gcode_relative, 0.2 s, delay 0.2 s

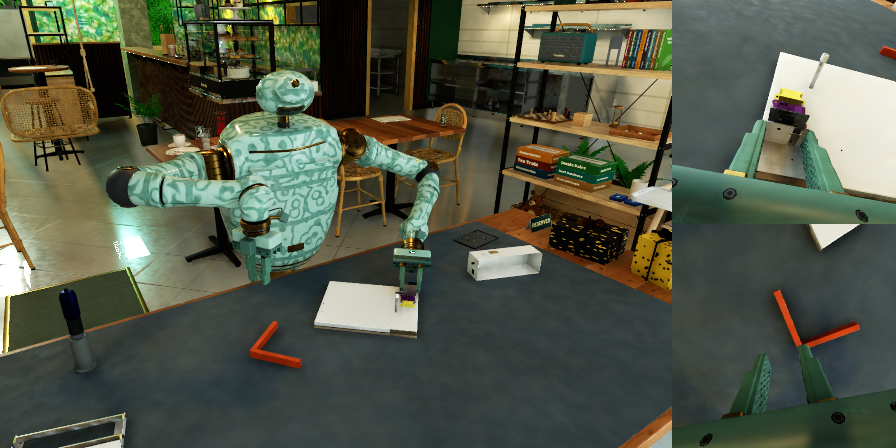R 458 -245 941, 0 -1 -100, 86 51 0, 30. L 498 198 796, 66 -57 -49, -66 -76 1, 37. Base. Camera 1418 -607 1505, -79 48 -39, 52 86 0

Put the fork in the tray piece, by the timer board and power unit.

T2 G91 G1 X-0.1 Y-0.1 Z0.0 A0.0 B0.0 C0.4 S50.5
